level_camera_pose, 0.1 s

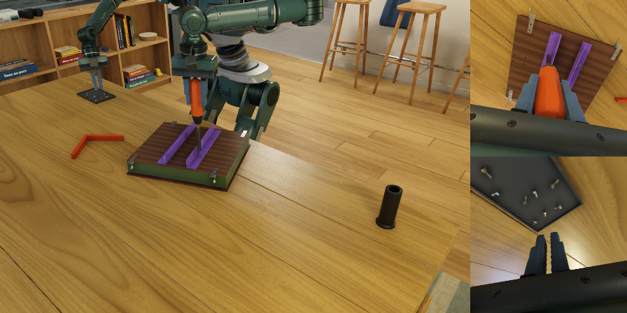R -555 603 1516, 16 91 -38, 92 0 39, 8. L -103 428 984, 0 100 0, -98 0 21, 30. Base. Camera 661, 0 52 85, 100 0 0
R361651629516591462592500539008 L474607496500600500402500521030 B500500500

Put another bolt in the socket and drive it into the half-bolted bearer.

R361651629516591462592500539009 L474607496500600500402500521001
